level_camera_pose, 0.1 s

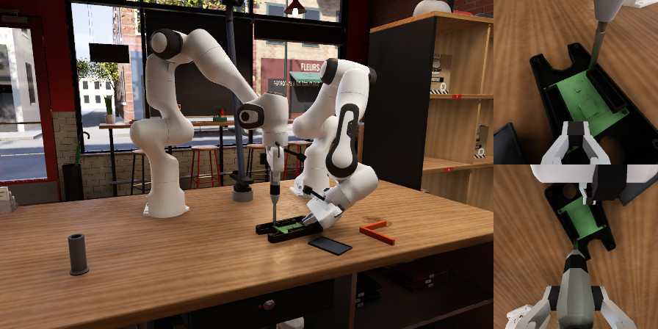R 97 254 1131, 0 100 0, 4 0 -100, 34. L 208 410 1104, -81 58 -3, -3 1 100, 0. Camera 451, 0 18 98, 100 0 0
R524564533500600500504500400034 L552603526419558497497501600000

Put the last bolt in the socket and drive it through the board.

R524564533501600500504500400000 L552604526419558497497500600000
